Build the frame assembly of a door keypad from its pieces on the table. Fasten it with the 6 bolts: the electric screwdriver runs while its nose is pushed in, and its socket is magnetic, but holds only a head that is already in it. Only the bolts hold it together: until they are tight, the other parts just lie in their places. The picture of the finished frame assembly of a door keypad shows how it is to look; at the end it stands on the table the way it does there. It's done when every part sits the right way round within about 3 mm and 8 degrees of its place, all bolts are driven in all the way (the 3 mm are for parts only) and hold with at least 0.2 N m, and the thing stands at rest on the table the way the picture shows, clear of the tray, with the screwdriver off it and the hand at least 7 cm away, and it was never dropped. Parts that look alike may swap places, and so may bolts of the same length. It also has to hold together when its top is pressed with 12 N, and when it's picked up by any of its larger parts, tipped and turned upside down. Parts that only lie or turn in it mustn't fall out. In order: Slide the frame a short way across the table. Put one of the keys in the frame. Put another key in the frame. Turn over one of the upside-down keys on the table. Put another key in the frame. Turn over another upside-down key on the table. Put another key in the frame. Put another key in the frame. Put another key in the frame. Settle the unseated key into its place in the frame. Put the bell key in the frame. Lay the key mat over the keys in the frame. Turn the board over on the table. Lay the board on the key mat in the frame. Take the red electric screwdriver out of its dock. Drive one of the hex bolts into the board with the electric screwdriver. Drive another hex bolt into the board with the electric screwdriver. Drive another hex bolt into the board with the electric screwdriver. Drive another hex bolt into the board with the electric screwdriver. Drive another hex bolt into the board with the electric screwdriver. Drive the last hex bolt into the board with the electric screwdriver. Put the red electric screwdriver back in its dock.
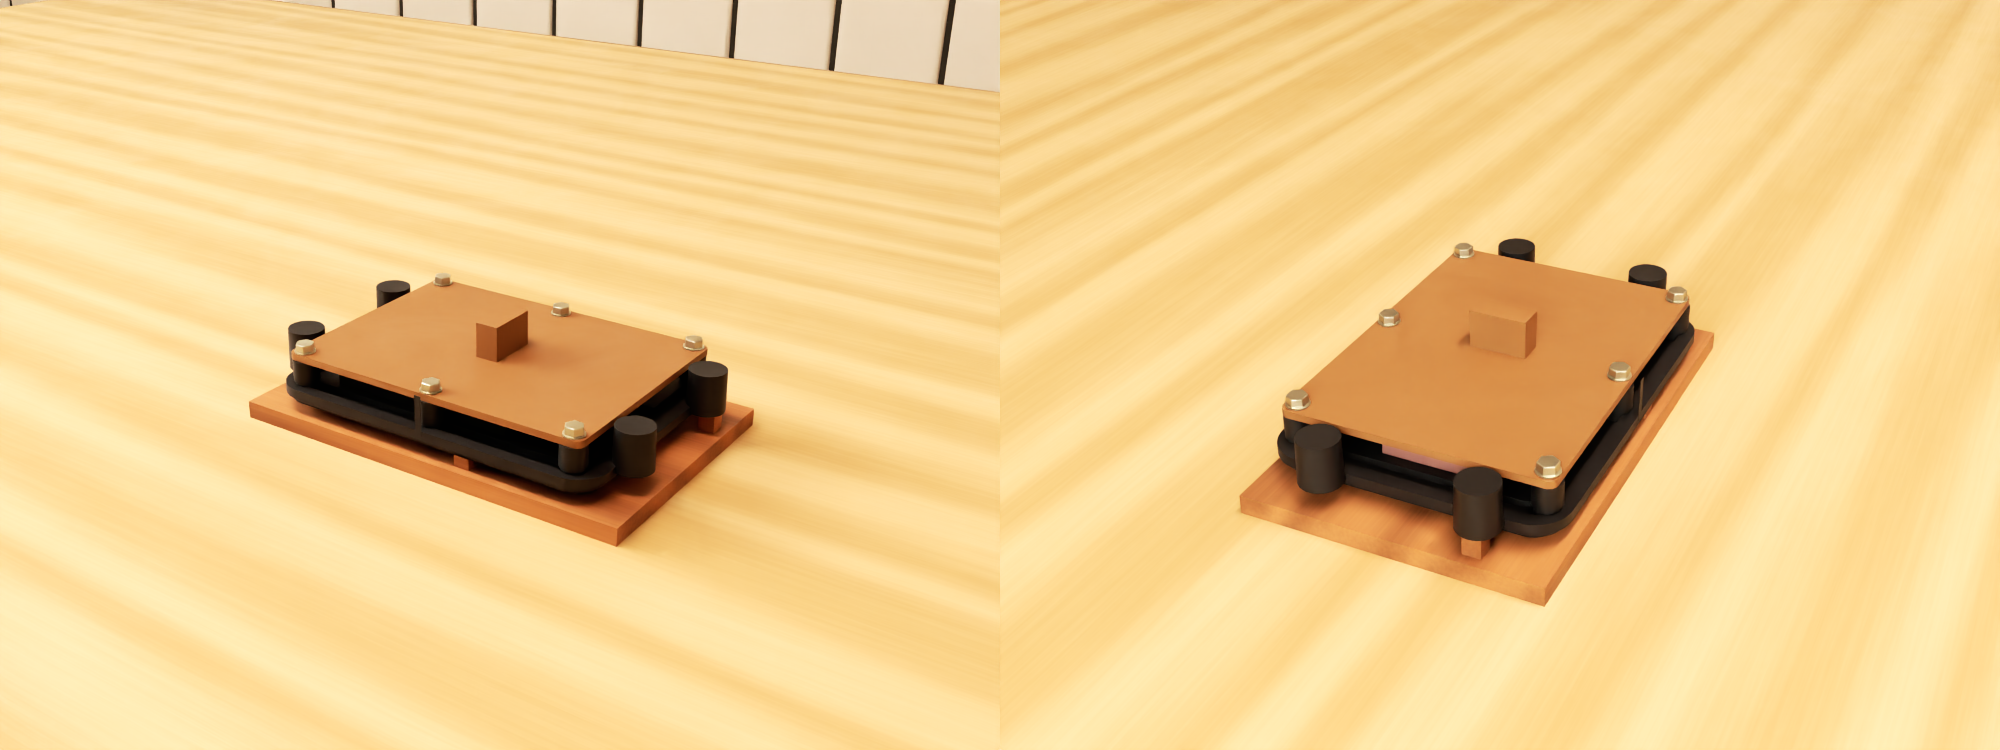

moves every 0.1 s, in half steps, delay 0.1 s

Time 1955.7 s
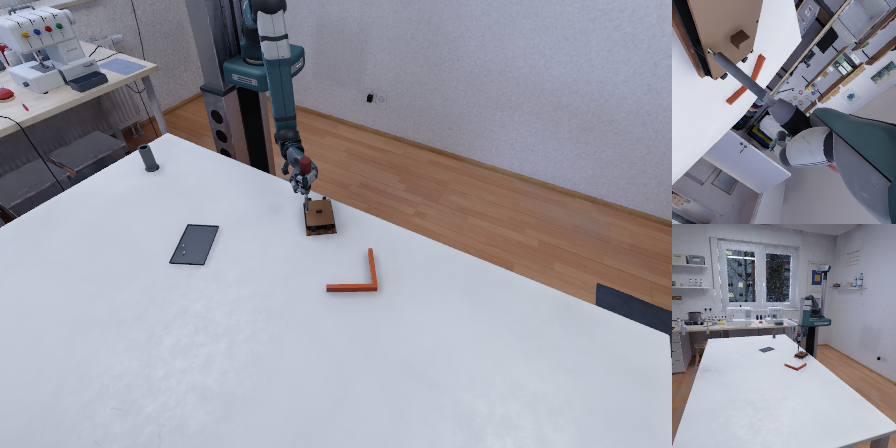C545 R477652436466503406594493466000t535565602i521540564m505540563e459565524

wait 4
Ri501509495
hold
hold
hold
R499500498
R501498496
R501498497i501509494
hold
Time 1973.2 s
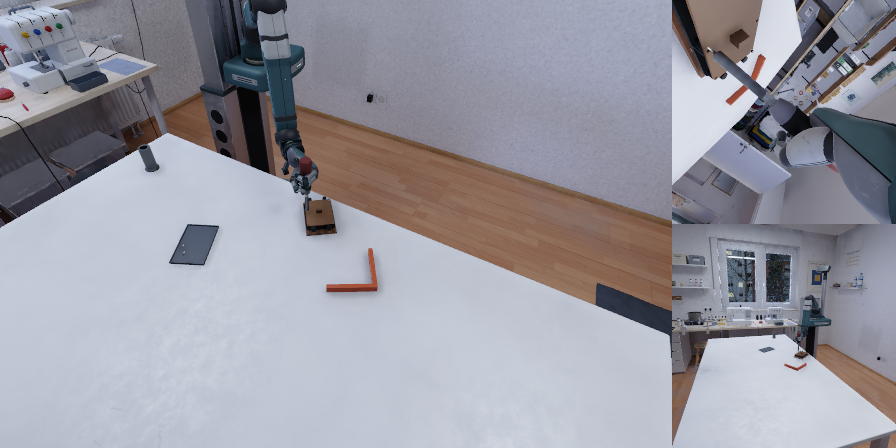C545 R478652436466503406594494466000t535565602i520540564m505540563e459565524

R499500503
R499500503
R499500503
R498500501
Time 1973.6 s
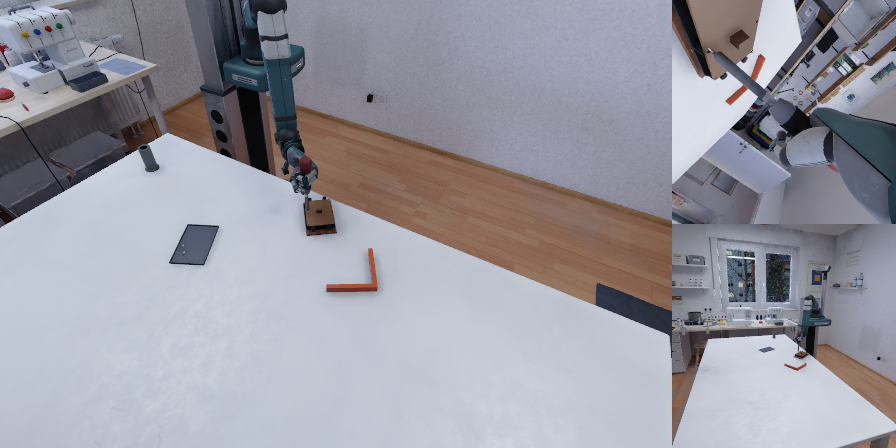C545 R477652436466502406594494466000t535565602i520540564m505540563e459565524

R497500499
hold
hold
R501500497
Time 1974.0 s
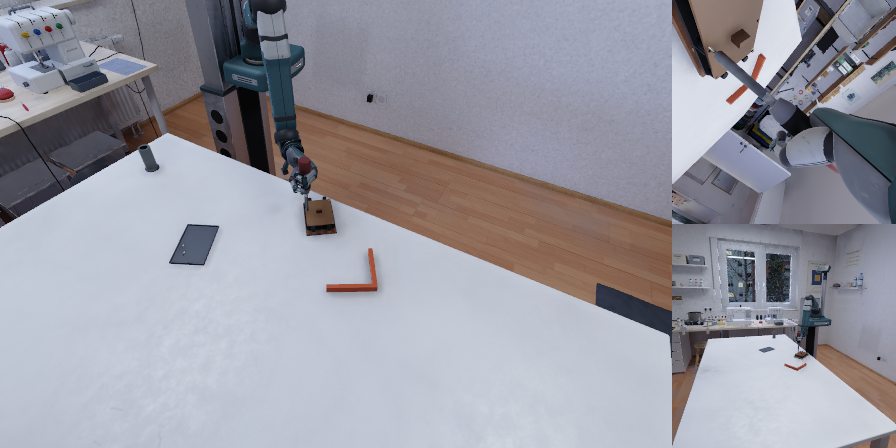C545 R477652436466502406594493466000t535565602i520540564m505540563e459565524

hold
R502502499
hold
R503502501
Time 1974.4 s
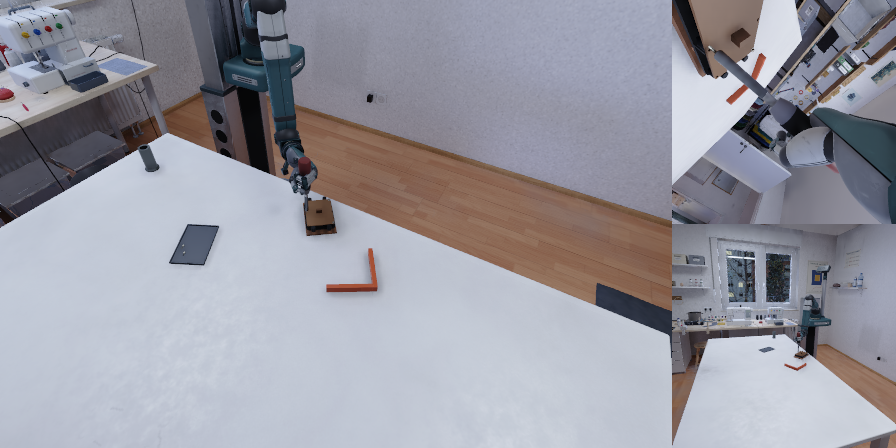C545 R477652436466503406594494466000t535565602i520540564m505540563e459565524

hold
hold
R501500502
hold
